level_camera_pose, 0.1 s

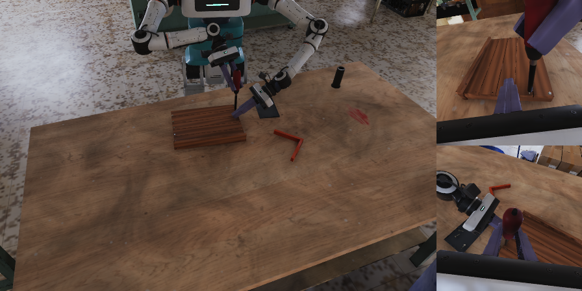R 85 769 1140, 41 69 -59, -82 0 -57, 29. L 80 888 1095, -80 52 -29, -34 0 94, 0. Base. Camera 1693, 0 70 71, 100 0 0
R521692535541569441418500443029 L520722524420552471466500594000 B500500500

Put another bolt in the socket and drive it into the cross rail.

R521692535541570441418500443001 L520722524420552471466500594004
